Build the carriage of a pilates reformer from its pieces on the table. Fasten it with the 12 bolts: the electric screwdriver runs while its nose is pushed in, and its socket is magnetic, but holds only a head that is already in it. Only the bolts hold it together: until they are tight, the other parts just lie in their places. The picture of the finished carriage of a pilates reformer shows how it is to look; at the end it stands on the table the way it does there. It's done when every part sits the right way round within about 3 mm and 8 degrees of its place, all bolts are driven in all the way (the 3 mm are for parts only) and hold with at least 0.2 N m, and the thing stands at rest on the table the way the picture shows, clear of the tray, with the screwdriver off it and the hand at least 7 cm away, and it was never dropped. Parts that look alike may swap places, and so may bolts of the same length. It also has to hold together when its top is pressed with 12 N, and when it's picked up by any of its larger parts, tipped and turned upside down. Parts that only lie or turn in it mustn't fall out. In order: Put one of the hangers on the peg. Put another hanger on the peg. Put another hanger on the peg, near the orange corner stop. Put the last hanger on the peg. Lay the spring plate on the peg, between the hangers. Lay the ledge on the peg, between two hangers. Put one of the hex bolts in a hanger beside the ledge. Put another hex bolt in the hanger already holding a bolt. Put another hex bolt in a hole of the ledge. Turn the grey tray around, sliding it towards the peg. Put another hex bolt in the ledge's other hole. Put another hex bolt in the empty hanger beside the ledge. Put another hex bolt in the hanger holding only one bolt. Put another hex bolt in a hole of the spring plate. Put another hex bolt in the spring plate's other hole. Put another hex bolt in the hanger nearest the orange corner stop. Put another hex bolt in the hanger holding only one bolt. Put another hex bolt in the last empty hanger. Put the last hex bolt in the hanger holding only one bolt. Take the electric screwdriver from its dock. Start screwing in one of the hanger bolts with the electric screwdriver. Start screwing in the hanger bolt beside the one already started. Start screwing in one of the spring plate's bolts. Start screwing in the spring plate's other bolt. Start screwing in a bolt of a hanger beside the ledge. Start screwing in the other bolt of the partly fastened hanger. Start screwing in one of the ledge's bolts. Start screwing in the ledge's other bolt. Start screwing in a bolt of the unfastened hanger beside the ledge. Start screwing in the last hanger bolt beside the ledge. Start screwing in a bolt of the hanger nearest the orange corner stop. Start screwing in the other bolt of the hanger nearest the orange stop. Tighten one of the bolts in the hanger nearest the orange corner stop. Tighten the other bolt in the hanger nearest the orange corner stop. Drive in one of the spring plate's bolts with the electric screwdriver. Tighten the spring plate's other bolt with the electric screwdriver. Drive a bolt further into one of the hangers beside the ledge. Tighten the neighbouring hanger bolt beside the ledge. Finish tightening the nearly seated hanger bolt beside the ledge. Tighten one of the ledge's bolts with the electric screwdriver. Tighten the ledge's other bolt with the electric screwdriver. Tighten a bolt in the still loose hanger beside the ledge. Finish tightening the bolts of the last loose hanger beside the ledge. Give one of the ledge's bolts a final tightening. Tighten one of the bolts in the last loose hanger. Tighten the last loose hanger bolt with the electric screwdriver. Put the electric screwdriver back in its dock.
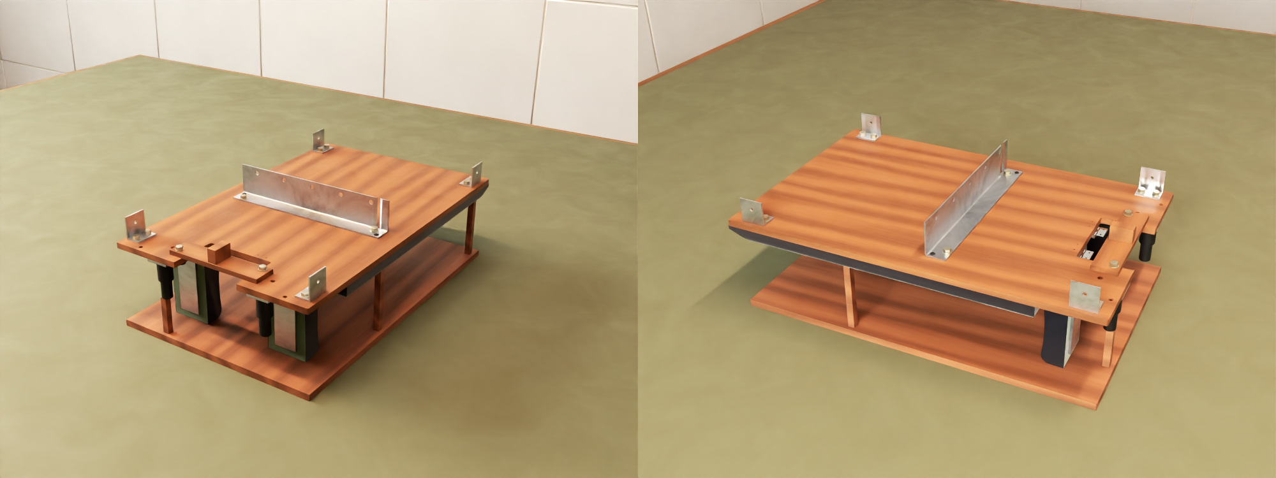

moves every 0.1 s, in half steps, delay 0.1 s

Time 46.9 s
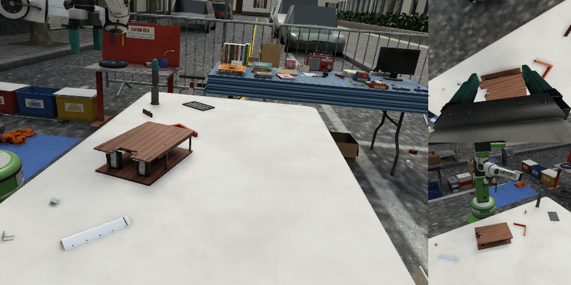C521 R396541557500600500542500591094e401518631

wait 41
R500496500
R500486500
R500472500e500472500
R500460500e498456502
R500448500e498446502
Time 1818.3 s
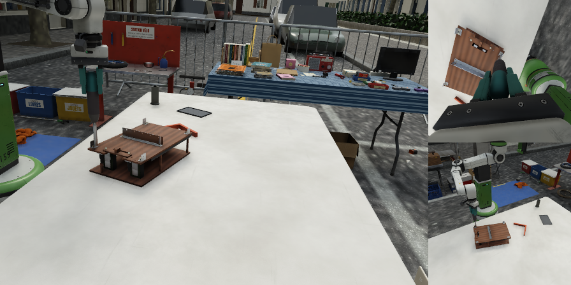C521 R417562501501600499403501475032e336490516

hold
R498502500
R498496500
R498492502
hold
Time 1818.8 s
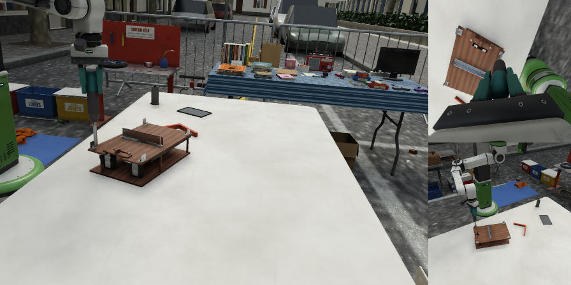C521 R417562501501600499403501475032e336490516

hold
hold
R498498500
hold
hold
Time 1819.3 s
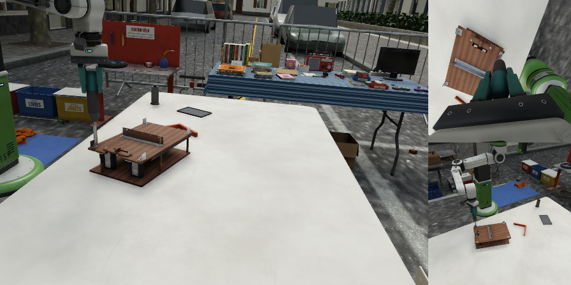C521 R416561501501600499403501475032e335490516

hold
hold
hold
hold
R500500500
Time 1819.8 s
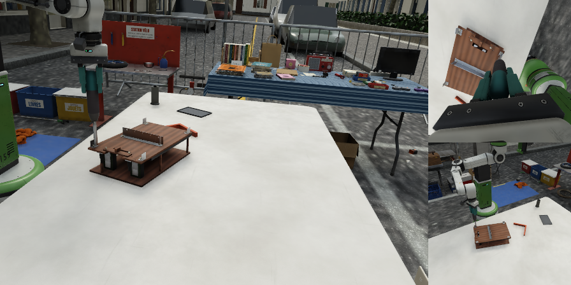C521 R416561501501600499403501475032e335490516

hold
R502502500500502502500
R502506500
R502510500500502502500
R500510500500502500500
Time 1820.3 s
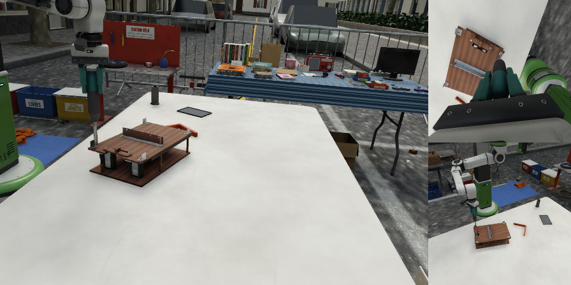C521 R417562501500600499403500476032e336490516

R500508500500502500500
R500506500500502500500
R500504502
R498498502500502500500
R498492500
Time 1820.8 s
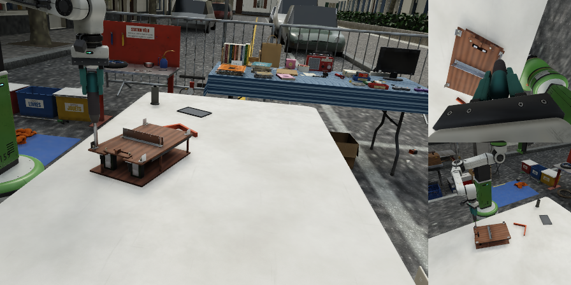C521 R417562501501600499403500477032e336491516

R500492500
R500494500500502502500
R500494500500504502500
R500496500
hold
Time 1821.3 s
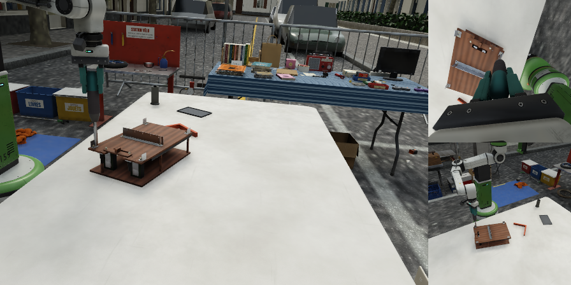C521 R417561501500600499402500480032e336490516

R500498502500502500500
hold
hold
hold
hold
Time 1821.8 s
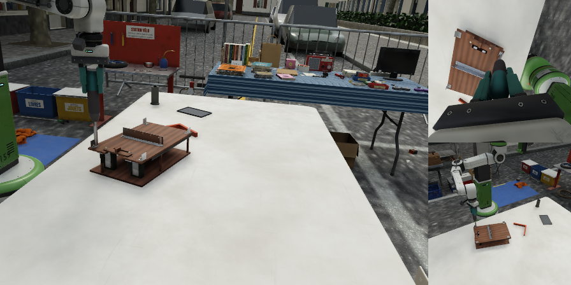C521 R417561501500600499402500481032e336490516

hold
hold
hold
hold
hold
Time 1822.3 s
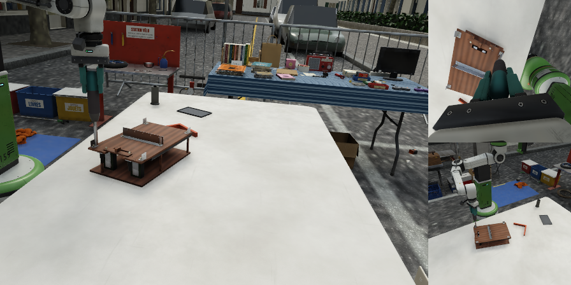C521 R417561501500600499402500481032e336490516

R500502500
R500508500500502500500
R500512500
R498510500500502502500
R498504502
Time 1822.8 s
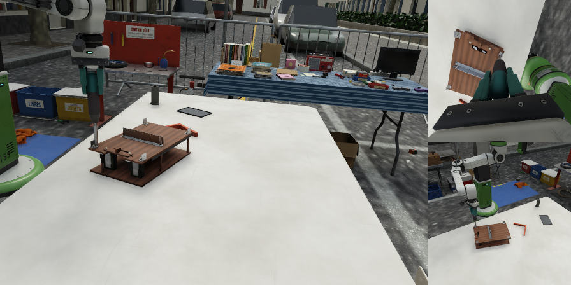C521 R417562501500600499402500482032e337490516

R498496502500502500500
R498492500
R500494500502502502500
R500494500500502502500
R498496502500502502500
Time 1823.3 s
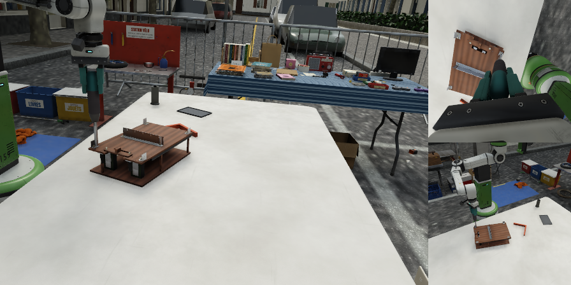C521 R417562501500600499401500483032e336490516

R498496500500502500500
hold
R498498500500502502500
R498498502500502502500
hold
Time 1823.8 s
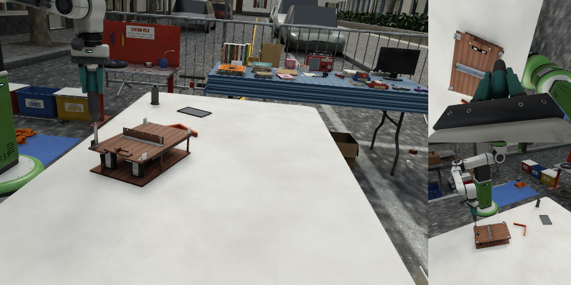C521 R417561501501600499401501485032e336490516

R498498500
hold
hold
hold
hold
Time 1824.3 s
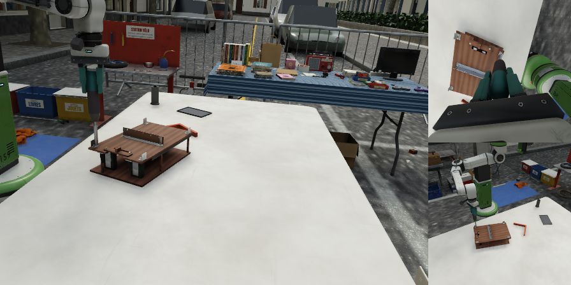C521 R417561501501600499401501485032e336490516

hold
R498500500500502502500
R498506500
R500510500
R500510502500502502500
